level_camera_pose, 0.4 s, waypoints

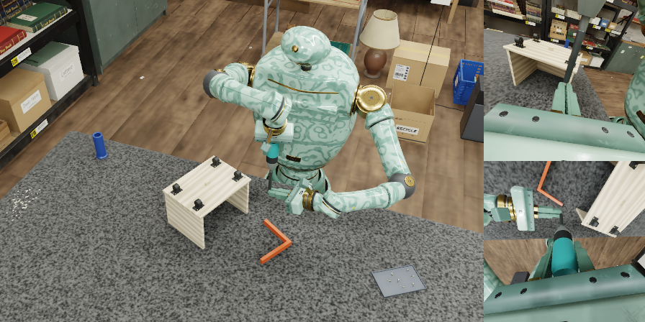R 111 972 1147, 3 97 26, -99 0 10, 37. L 121 1143 1136, -85 24 47, 49 0 87, 2. Base. Camera 2087, 1 66 75, 100 -2 0
R528743537503597526401500510037 L530786534415524547549500587002 B500500500

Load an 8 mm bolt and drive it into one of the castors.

R528743537504597525401500516000 L530785534415524547549500587000
